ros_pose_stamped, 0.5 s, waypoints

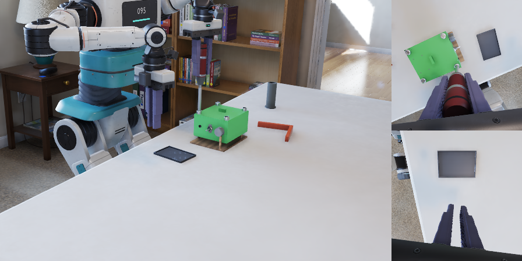R 415 -298 134, 0 0 -100, 97 -26 0, 14. L 428 -50 248, 0 0 -100, -29 -96 0, 34. Camera 1226 -1449 615, -47 81 -34, 86 51 3
right_pose: {position: {x: 0.4154, y: -0.2983, z: 0.1335}, orientation: {x: -0.794, y: -0.608, z: -0.002, w: 0.002}}
right_gripper: {position: 0.0138}
left_pose: {position: {x: 0.4281, y: -0.0500, z: 0.2477}, orientation: {x: -0.989, y: 0.148, z: 0.000, w: 0.001}}
left_gripper: {position: 0.0338}

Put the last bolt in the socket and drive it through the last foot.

right_pose: {position: {x: 0.4154, y: -0.2984, z: 0.1337}, orientation: {x: -0.794, y: -0.608, z: -0.001, w: 0.002}}
left_pose: {position: {x: 0.4288, y: -0.0507, z: 0.2446}, orientation: {x: -0.989, y: 0.148, z: 0.001, w: 0.001}}
left_gripper: {position: 0.0000}
